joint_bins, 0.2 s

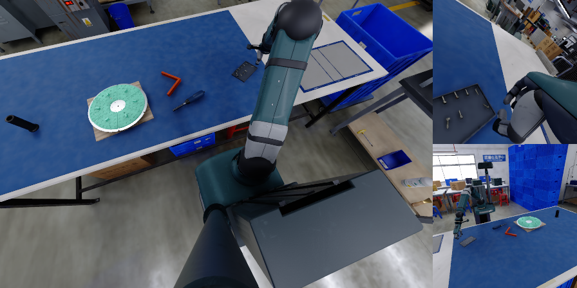R joints 31 40 91 11 6, 635 -322 61, 5 4 -100, 81 -58 2, 5, tips 18 32 106, 18 61 108, 6 44 74. Torso joints 511. Base. Camera -7 155 676, 34 -12 -93, -33 -95 0

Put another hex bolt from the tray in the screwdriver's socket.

121 123 142 120 143 13 128 128 128 128 128 128 128 128 128 128 128 128 128
